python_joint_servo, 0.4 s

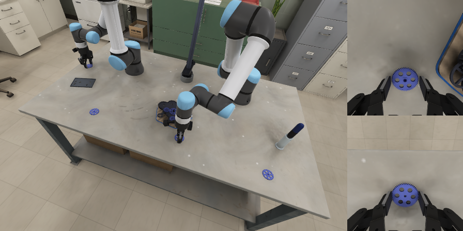R joints -95 3 144 146 90 -6, 160 -770 21, 0 0 -100, -100 -1 0, 55. L joints 19 27 109 136 90 -59, 551 112 22, 0 0 -100, -98 -21 0, 60. Camera 1088 195 796, -65 -16 -75, -32 95 7
right.servo_j([-1.666, 0.048, 2.506, 2.554, 1.571, -0.106])
right.gripper.move(0.055)
left.servo_j([0.327, 0.463, 1.910, 2.381, 1.571, -1.027])
left.gripper.move(0.060)

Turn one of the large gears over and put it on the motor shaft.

right.gripper.move(0.053)
left.servo_j([0.327, 0.465, 1.911, 2.383, 1.571, -1.036])
left.gripper.move(0.057)
